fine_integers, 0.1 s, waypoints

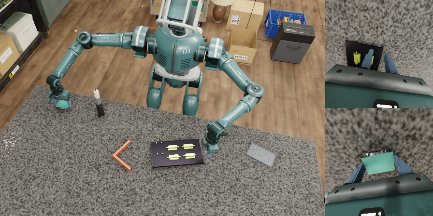R 354 -646 22, 0 0 -100, 6 -100 0, 80. L 525 273 106, 0 -1 -100, 96 30 -1, 32. Base. Camera 1270 151 1359, -61 -11 -79, -22 98 3
35407,-64628,2175,-31402,-893,-37,7955,52499,27325,10583,18610,25246,-166,3229,0,0,0

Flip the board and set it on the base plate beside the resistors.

35357,-64589,5477,-31371,-888,68,7659,51172,25102,12824,19555,23113,-1964,3228,-1,-46,0
